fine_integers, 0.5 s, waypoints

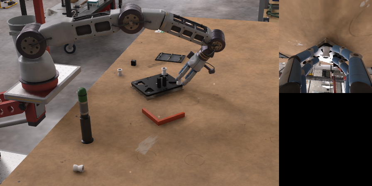R 878 280 62, -59 7 -80, -3 -100 -7, 36, tips 18 -26 147, 18 26 147, -18 27 146, -18 -27 147. Base. Camera 1272 -1474 928, -29 84 -46, 95 31 -4
87785,28046,6215,-29117,96,9564,3642,1842,-2616,14677,1842,2626,14653,-1842,2684,14637,-1842,-2679,14659,0,0,0

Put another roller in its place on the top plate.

87781,28038,11586,-29116,87,9574,3630,1842,-2543,14623,1842,2680,14685,-1842,2663,14637,-1842,-2729,14632,-1,8,0
